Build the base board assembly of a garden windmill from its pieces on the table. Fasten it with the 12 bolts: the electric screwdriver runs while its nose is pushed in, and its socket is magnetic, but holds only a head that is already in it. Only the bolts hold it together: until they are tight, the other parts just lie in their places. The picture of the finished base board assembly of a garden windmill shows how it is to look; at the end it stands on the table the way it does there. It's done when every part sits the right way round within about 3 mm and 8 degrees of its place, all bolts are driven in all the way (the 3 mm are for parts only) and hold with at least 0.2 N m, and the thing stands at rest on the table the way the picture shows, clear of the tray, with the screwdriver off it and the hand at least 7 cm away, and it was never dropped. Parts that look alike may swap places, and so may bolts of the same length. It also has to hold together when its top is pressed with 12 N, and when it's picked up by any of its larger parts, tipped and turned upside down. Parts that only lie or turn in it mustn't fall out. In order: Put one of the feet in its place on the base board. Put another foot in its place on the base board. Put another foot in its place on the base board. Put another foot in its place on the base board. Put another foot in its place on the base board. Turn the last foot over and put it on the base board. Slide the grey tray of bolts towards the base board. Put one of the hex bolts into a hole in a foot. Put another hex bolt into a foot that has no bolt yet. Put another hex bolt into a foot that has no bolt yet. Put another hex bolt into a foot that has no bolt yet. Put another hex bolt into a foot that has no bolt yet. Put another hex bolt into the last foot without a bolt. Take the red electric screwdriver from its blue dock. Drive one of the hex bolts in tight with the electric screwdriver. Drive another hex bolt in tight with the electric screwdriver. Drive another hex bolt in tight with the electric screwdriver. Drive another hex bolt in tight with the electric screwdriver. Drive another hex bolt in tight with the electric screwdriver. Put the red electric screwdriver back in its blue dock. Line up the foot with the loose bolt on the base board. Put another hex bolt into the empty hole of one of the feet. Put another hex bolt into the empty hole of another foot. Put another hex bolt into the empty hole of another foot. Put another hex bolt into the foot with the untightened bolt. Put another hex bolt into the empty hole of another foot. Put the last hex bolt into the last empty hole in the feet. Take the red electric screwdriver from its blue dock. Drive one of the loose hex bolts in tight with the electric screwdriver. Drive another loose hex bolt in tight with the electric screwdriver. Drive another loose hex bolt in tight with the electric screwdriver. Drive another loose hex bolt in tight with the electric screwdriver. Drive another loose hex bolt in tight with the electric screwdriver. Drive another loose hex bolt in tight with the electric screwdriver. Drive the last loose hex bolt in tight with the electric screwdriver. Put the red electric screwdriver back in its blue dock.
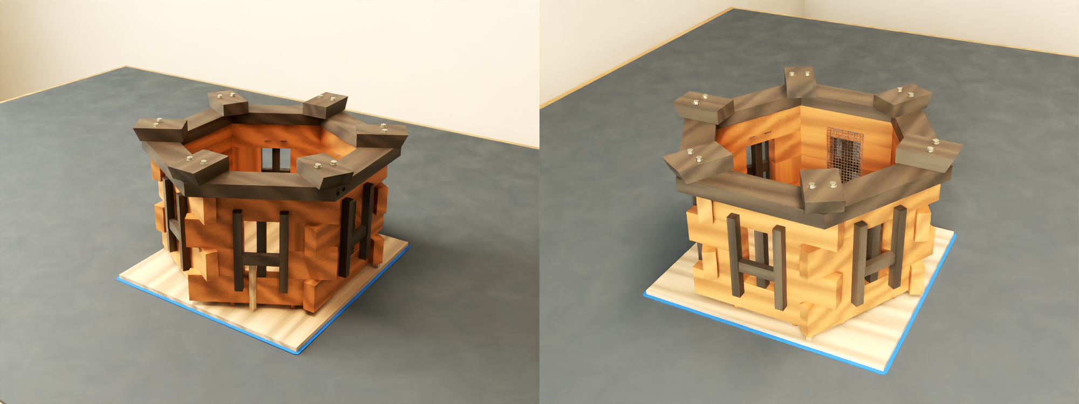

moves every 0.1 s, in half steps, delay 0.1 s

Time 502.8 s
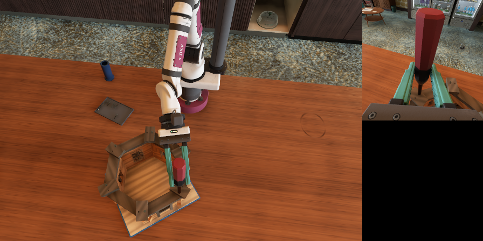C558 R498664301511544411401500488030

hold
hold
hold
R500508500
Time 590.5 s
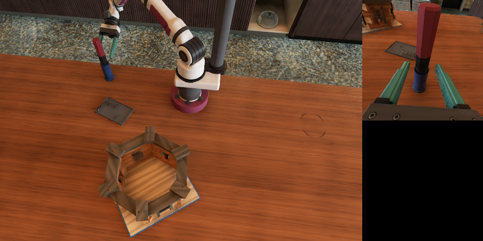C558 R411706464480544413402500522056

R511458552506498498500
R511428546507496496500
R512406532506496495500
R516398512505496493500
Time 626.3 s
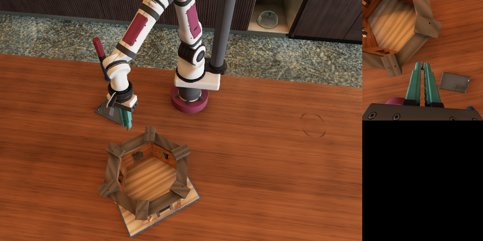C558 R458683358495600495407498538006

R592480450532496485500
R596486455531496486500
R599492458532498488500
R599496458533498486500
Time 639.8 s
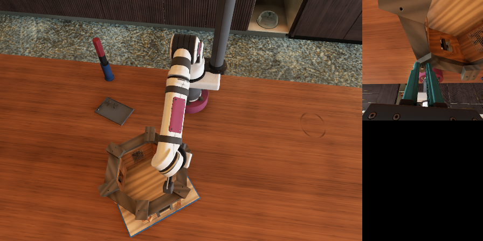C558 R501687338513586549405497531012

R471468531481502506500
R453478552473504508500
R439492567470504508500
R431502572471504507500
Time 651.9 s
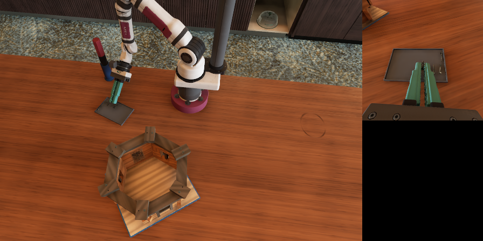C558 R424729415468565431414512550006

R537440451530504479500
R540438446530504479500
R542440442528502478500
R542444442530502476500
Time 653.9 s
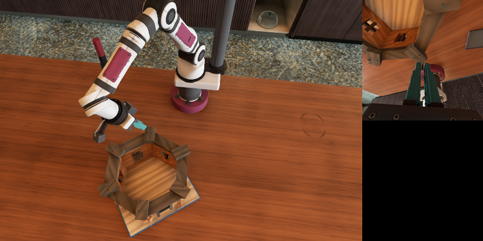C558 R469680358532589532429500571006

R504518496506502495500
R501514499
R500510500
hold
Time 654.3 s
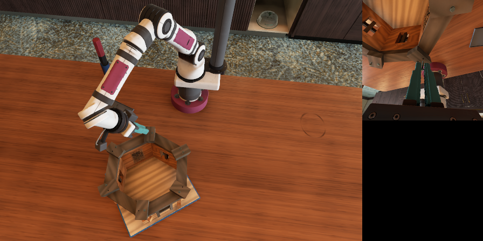C558 R470683356536586536430500571006

hold
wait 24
R500502500
hold
R500502500
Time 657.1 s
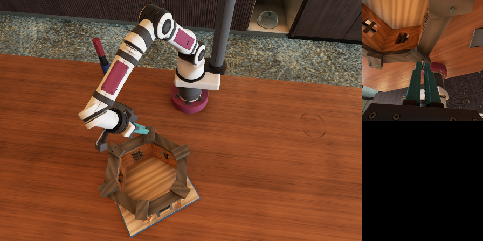C558 R470684357536586536430500571006

R500502500
R500504500
hold
R500502500
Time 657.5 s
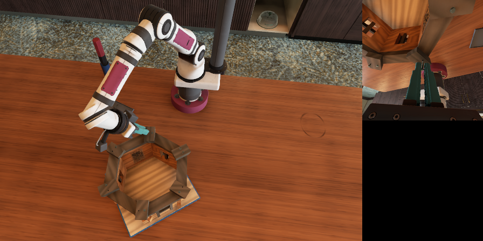C558 R470684357536586536430500571006

R500502500
R500504500
hold
R500502500
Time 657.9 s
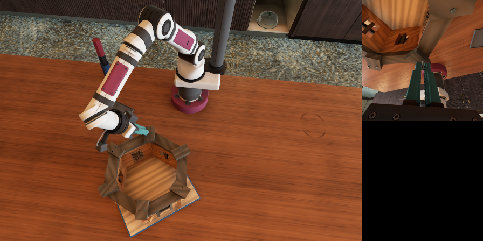C558 R470685357536586536430500571006

R500502500
R500502500
hold
hold
hold
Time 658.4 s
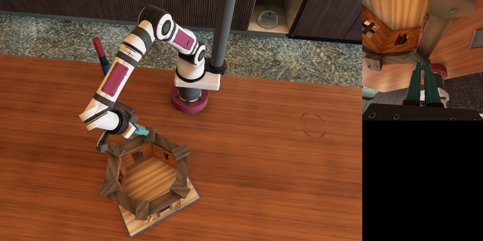C558 R470685357536586536430500571006

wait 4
R500504500
R500508500
R500510500
R499510499
R500508500
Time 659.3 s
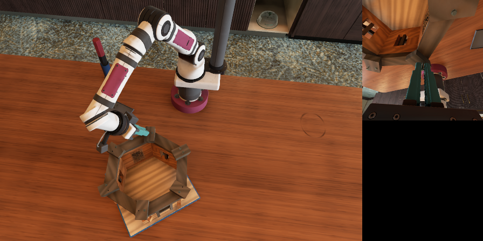C558 R470687357536586536430500571006

R500506500500500500514
R500502500500500500506
hold
hold
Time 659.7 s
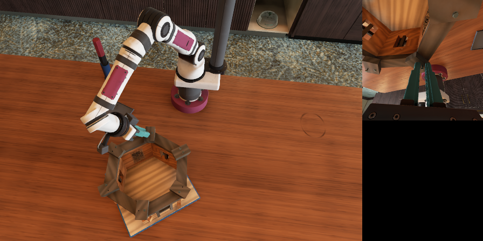C558 R470688357536586536430500571017

hold
hold
hold
hold
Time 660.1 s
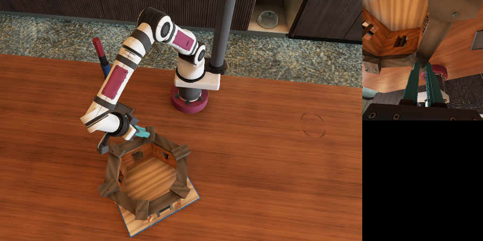C558 R470688357536586536430500571012

hold
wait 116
R500496500
R500484500500498500500
R499472501499494499500
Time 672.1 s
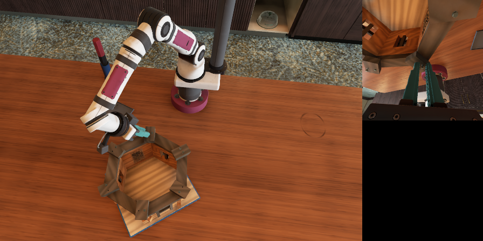C558 R470687357536586536430500571012

R496472504493484493500
R491476508491474487500
R486480515490468485500
R482482519488468484500
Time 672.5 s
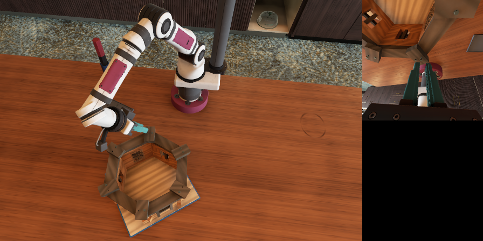C558 R468681358536586536419509558012

R478488520487468482500
R476494521486468481500
R474498525484470479500
R474500525484470479500
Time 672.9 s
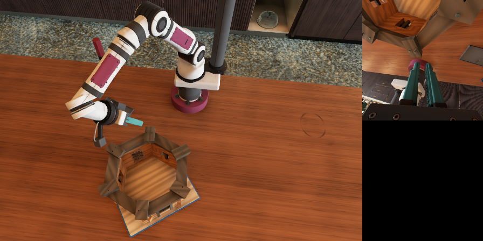C558 R463680362539585536411524540012

R473504524483470481500
R473508524483470481500
R473510527484470479500
R473510527484472479500
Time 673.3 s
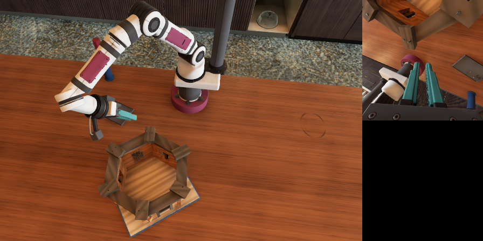C558 R457681368544583534410541516012

R475512523484472479500
R475516523484470479500
R474516525483470481500
R474518525483472481500
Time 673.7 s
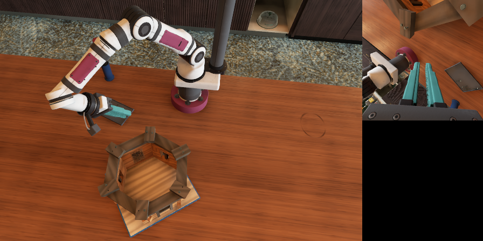C558 R451684372550580534417555492012

R474520525484472479500
R474520525484470479500
R477520526484470479500
R476522524484470479500
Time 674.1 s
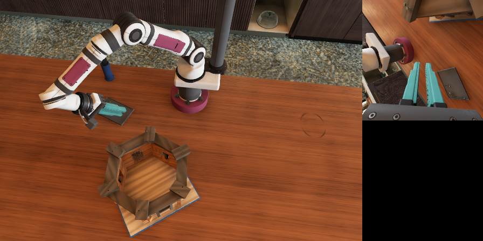C558 R445690378555575535433566466012

R476522524484470479500
R474522525484470479500
R476524524484470479500
R477526526483470481500
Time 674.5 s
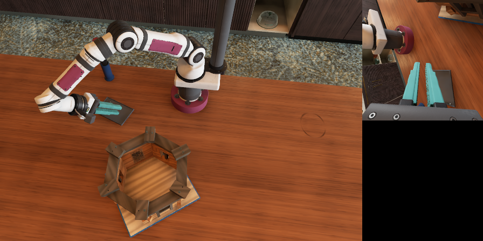C558 R440694382558572539450569448012

R477526526484470482500
R479524524484470482500
R479526524486470481500
R479526527486468481500
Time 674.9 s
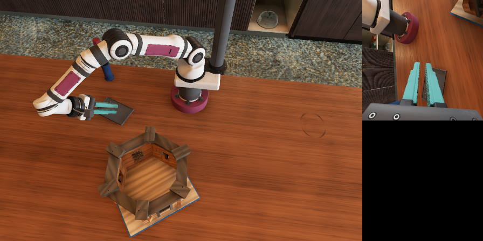C558 R435701387560567543476567429012

R480526526484468482500
R479526524484468482500
R479528524484470482500
R479528524484470482500
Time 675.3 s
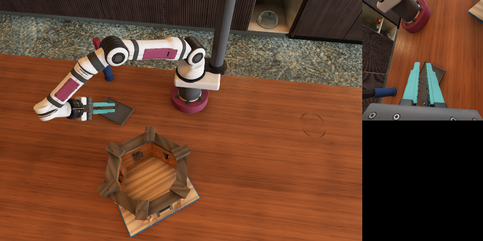C558 R431706391559565549499561420012

R480528526484468482500
R480528526484468482500
R479528524484470482500
R480530523483470481500
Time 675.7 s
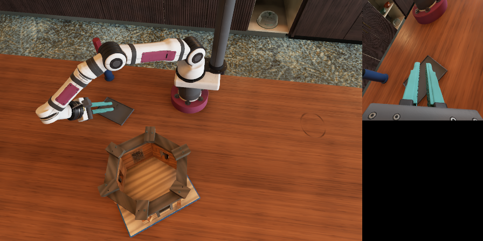C558 R427712396556563554525549416012

R482530524483470481500
R482528524483470481500
R483528526483470481500
R484528525484470479500
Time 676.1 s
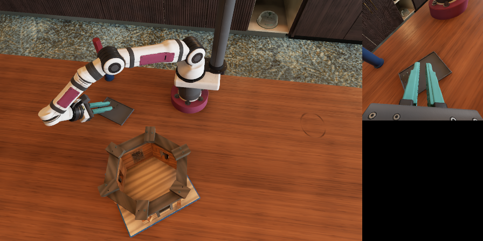C558 R424719401553562558551531420012

R487530522484472479500
R489528521483472478500
R495526521484474476500
R496524520486478478500
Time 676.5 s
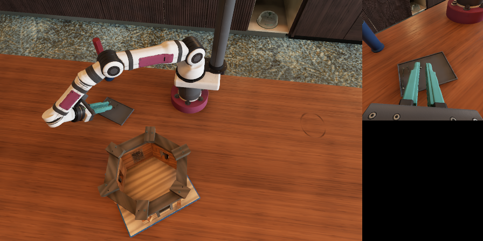C558 R422725406552560561570511430012

R499520514488484484500
R499514508491488487500
R501506504
R501502501
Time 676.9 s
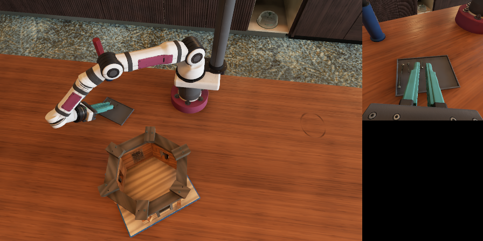C558 R423728408552559562576500436012

hold
R499500499500500500500
hold
R500500500
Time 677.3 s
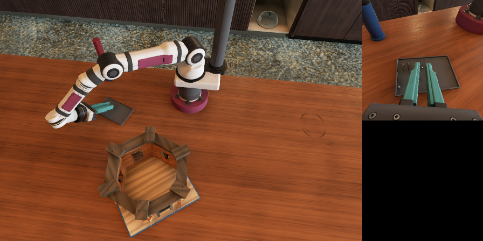C558 R423728408552559562577500436012

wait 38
R503502503
R508508509500498500500
R512514513
R512516513
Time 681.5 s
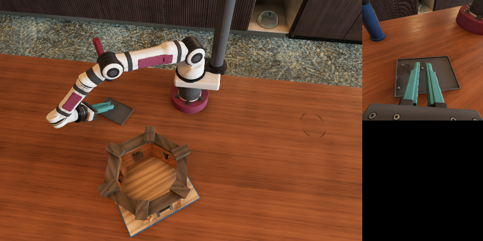C558 R424729409552559562577500436012

R511516512
R505516509
R501516504
R500516500
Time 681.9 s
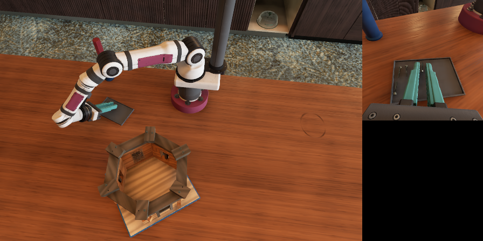C558 R425732411552559562577500436012

R500512500
R500508500
R500506500
hold
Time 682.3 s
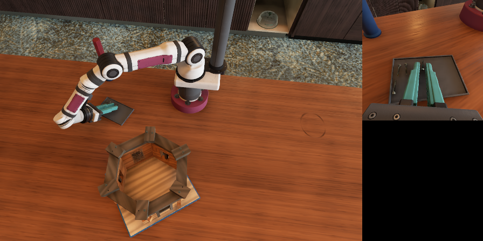C558 R425735411552559562577500436012

hold
R500502500500498500488
hold
hold
hold
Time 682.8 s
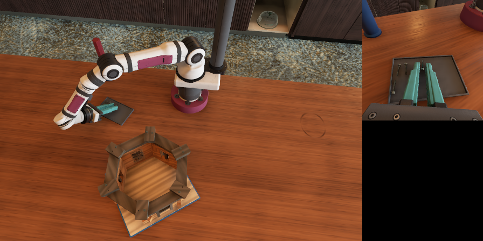C558 R425735411551558563578500437012

hold
hold
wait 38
R499502501499500501500
R500488500497500503500
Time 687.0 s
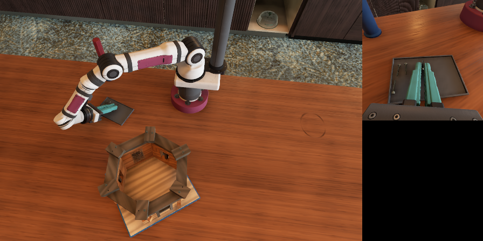C558 R426735411551558563578500437006

R499470496494502505500
R497450476489504512500
R496436456482506519500
R495430437477506523500
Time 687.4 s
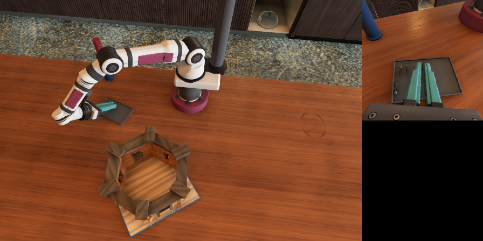C558 R425729409549564559577501436006

R496428426476506524500
R498430419477508526500
R501432416476508524500
R502436412476506524500
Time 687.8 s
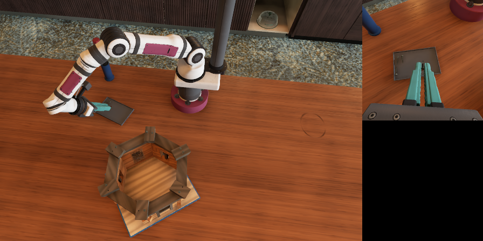C558 R424714394538580546574504433006

R504440411476506524500
R507442408476508524500
R510444406476508524500
R513446403476506524500
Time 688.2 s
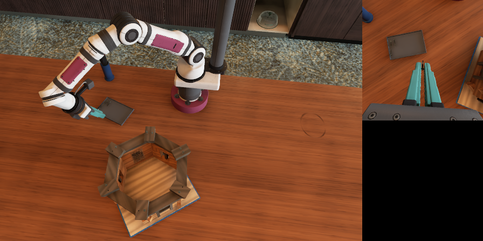C558 R424701376524592530570505429006

R514450402476506524500
R517454399476506524500
R520458399476506524500
R523460399476506524500
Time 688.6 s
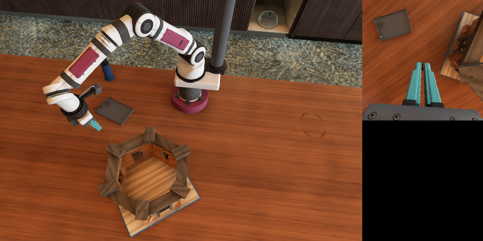C558 R427689355507599514566506425006

R526462400473506524500
R529468400473506524500
R532474397474504525500
R536480396474504525500
